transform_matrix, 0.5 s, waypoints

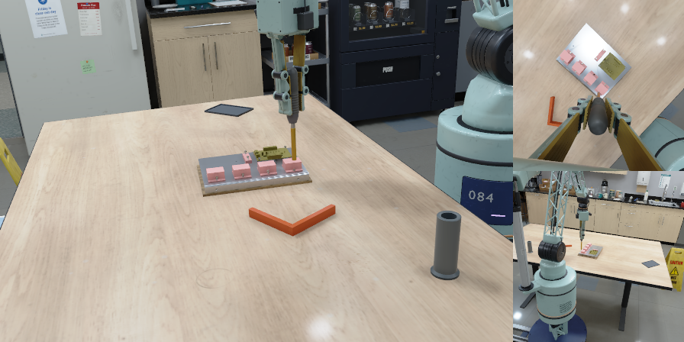R 315 -434 199, 1 0 -100, -94 34 -1, 31. Base. Camera 1488 57 550, -83 -42 -38, -43 90 -6
matrix: -0.344 -0.939 0.006 0.315 -0.939 0.344 0.000 -0.434 -0.002 -0.006 -1.000 0.199; gripper: 0.031
base: 0.000 0.000 0.000

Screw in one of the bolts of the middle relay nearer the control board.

matrix: -0.360 -0.933 0.005 0.337 -0.933 0.360 0.001 -0.462 -0.003 -0.004 -1.000 0.206; gripper: 0.000
